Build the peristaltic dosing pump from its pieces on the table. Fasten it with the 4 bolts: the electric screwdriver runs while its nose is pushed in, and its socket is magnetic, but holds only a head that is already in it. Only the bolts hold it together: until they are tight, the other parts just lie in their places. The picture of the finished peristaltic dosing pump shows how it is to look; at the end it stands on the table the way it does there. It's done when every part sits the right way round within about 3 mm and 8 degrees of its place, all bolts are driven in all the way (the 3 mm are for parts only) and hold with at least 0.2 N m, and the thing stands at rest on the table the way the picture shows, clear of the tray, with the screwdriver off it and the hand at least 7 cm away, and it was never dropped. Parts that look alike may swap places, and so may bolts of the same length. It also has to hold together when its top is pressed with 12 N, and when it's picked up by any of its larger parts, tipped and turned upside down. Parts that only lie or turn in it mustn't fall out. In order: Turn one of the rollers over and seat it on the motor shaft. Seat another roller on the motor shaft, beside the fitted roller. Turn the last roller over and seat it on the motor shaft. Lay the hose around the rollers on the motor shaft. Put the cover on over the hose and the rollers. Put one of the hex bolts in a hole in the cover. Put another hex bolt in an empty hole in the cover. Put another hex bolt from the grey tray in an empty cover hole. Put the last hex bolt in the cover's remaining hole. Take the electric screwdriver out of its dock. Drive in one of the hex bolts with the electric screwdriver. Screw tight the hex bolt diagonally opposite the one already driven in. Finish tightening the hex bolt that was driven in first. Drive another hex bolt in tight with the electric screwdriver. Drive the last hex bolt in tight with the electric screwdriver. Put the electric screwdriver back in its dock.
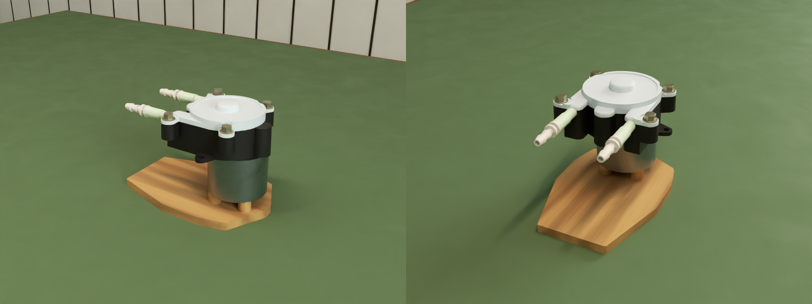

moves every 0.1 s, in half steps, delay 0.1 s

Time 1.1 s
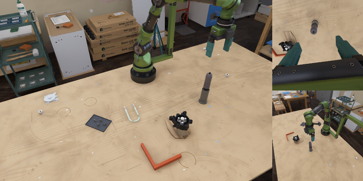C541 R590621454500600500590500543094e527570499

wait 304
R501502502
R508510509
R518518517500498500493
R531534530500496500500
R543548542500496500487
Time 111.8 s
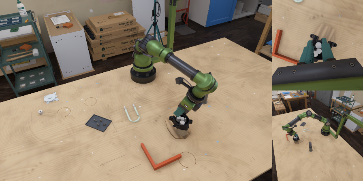C541 R540666404466591525559500581024e510604449

R500500500
hold
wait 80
R498496501
R491488501498504501500
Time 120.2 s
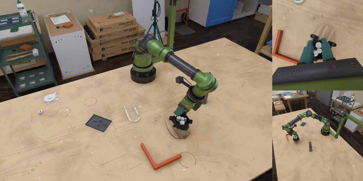C541 R540666404466591525559500581024e511604449

R479484504497510502504
R459486507493516504500
R446492508491522508506e453482511
R449498508493522507500
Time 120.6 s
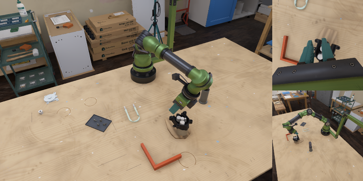C541 R534663405466591524566505575024e507601451

R458502508494518506508
R460504508494518506500
R458504508493518507504
R445506511491524508500
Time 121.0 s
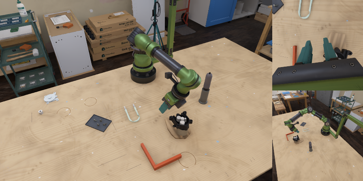C541 R524663407466591524576512564036e498598453

R432508512489530509503
R426510513487532510500e447488521
R426510513486532511503
R424508514486532511500
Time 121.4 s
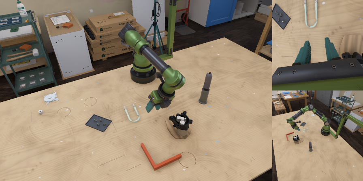C541 R509665410465590524587523544042e488595457

R424506514487532510500
R422506515487532510500e471480532
R421506517486532511503e485472536
R421508517486534511500e493470535
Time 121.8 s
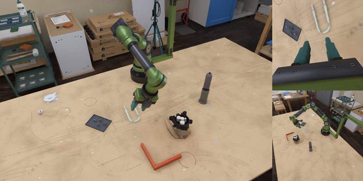C541 R492667413463590523593533518045e480591464

R425510516487532510500e497474530
R435508512488528507500e500480523
R446506508490522506500
R461504506493516507500e504490510
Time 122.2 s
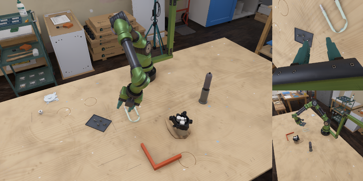C541 R477669416463590523591540493045e479586470

R468504506494514506500e510490508
R460504508492518505500e513488509
R445506511490524506500e512488511
R435506513486528508500e511488510
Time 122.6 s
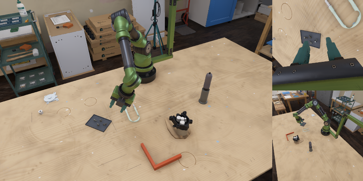C541 R468670418462589523588543478045e480583472

R429506514486530511500e508490509
R424506514486532511500e508494505
R424508514485534510500e507498500
R425508512485532510500e505500497
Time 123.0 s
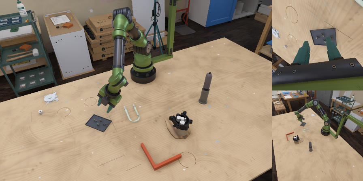C541 R452672421461589523576546454045e482581474

R425508512485530510500
R429508514485530510500e497506495
R436506514487528510500
R453502508491520508500e499506494
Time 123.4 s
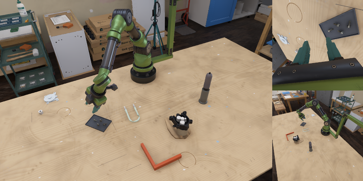C541 R436674423460589522559544432045e482582473

R462504507493514504500
R462504507493514504500
R454504510492518505500e493508493
R440506509488524507500
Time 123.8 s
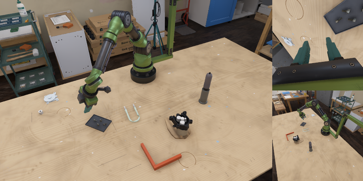C541 R426674425459588522548542423045e480583472

R429508511485530510500
R422510515483532511500e486520485
R423508517483532511500
R424506514485532510500e486526481
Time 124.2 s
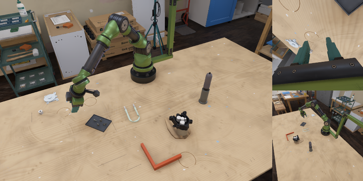C541 R411676428458588522526535410045e477587470

R423506513485532510500e485530476
R425506512483530511500
R422508515483530511500e475534483
R421508514483532511500e476542477
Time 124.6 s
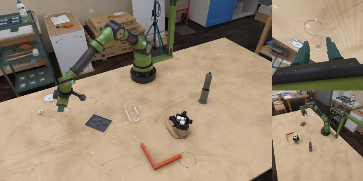C541 R394678431457588522501524403045e472593466

R422508511483532511500e472548478
R421508514483532511500e468552482
R427510515483530511500e467554485
R433510514485528510500e468554490
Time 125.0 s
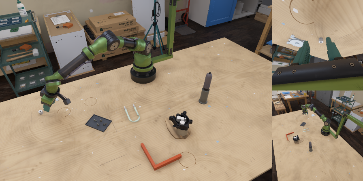C541 R376680434456587521475511404045e466604461

R439508512486524508500e466552495
R455504507490518506500
R472502504493512504500
R487500501
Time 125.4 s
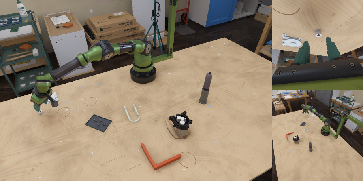C541 R365681436455587521459501409045e459615460

hold
hold
hold
hold
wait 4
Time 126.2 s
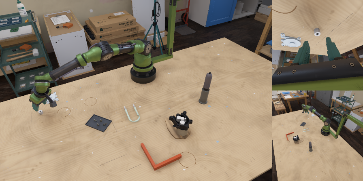C541 R364681436455587521458500409045e457616460

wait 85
R500500500500500500495
R497508502e503512493
R492522503500500500488
R489538502e495534489
R486552504500502500500e493548488
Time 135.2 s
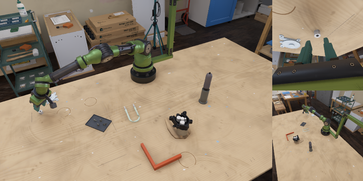C541 R363685437455587521458500409033e457618459

R489548502
R494534501e499528494
R498520501
R500512500
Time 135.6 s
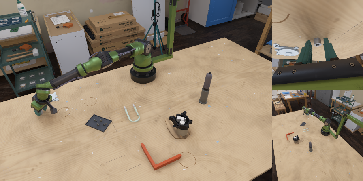C541 R361694437455587521457500410033e456627458

R500504500
hold
hold
R500500500500500500479
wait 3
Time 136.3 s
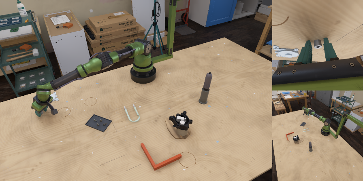C541 R361695437455587521457500410033e456628457

hold
hold
hold
hold
R500500500500500500490
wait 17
R506494501
R514484500500500496500
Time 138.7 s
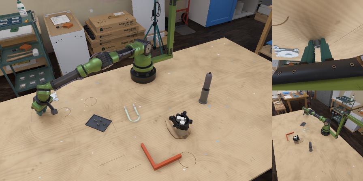C541 R361695437455587521457500410019e456628457

R535476499498498489500
R561478500498498485500
R569482501498498482500
R562488501498498482500
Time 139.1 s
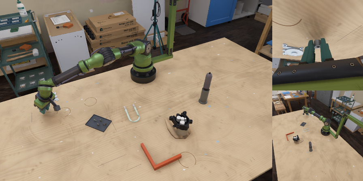C541 R369690437461590520458502409019e461620456

R550490501499498484500
R548492501499498487500
R558492502498498485500
R577492499496498479500
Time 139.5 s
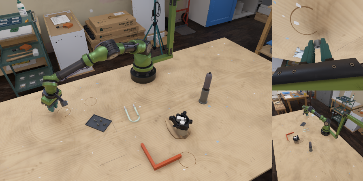C541 R381688438471594518461505408019e467611456

R593490501497496473500
R599488504497496473500
R601488503496496472500
R602488500496496472500
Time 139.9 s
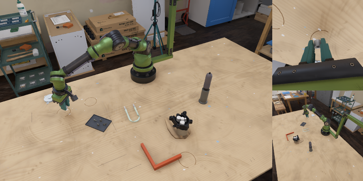C541 R400686438487598515465509407019e474601458

R599490500495496473500
R592492499496498474500
R577494499496498479500
R555496501498498485500
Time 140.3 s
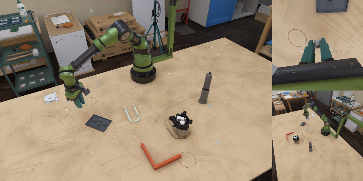C541 R421683438506599511469512406019e480592463

R544500503497498488500
R544500503497498488500
R558500502497498483500
R578498503495496477500
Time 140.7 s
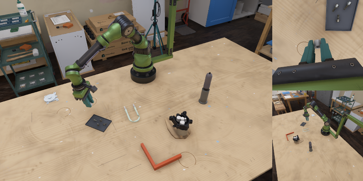C541 R433683438516598509472513405019e483588465

R593496501494496475500
R598496498493496474500
R590498500494496475500
R572500502496498482500
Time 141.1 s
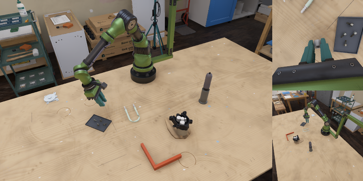C541 R452682439533594505478513403019e487583470

R555500501496498486500
R544500499497498488500
R549500500496498486500
R568502500494498483500
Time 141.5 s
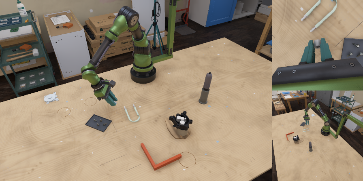C541 R465682439544590503481513403019e489581472

R587504500493498478500
R596506499491498475500
R600508499491496475500
R600510501493496474500
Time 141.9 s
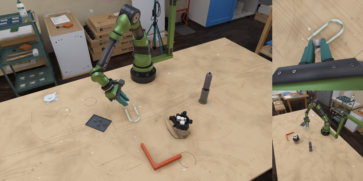C541 R483683439557582499484510402019e491579474

R601512503492498472500
R601514503490498473500
R600514501489498474500
R600514501489498474500
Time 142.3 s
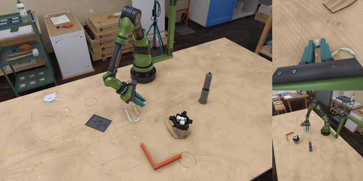C541 R506686439573569496488507401019e492580472

R595516502491498475500
R588522501493498478500
R566524504495498484500
R537524503496500490515
